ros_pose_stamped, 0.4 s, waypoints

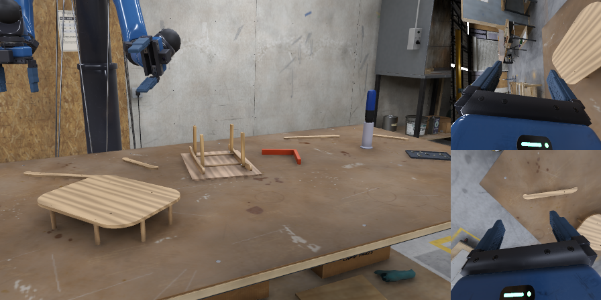R 559 33 279, 0 0 -100, 0 100 0, 94. L 718 468 346, 94 -12 -32, -31 5 -95, 94. Base. Camera 1684 775 406, -96 -9 -26, -9 100 0
right_pose: {position: {x: 0.5586, y: 0.0329, z: 0.2791}, orientation: {x: 0.000, y: -1.000, z: 0.001, w: 0.001}}
right_gripper: {position: 0.0940}
left_pose: {position: {x: 0.7184, y: 0.4683, z: 0.3457}, orientation: {x: -0.534, y: 0.611, z: -0.438, w: 0.388}}
left_gripper: {position: 0.0940}
base: {forward: 0.0000, left: 0.0000, turn_left: 0.000}

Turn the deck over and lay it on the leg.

right_pose: {position: {x: 0.5585, y: 0.0330, z: 0.2124}, orientation: {x: 0.000, y: -1.000, z: 0.001, w: 0.001}}
left_pose: {position: {x: 0.7186, y: 0.4685, z: 0.2795}, orientation: {x: -0.534, y: 0.611, z: -0.438, w: 0.387}}
base: {forward: 0.0000, left: -0.0001, turn_left: 0.000}
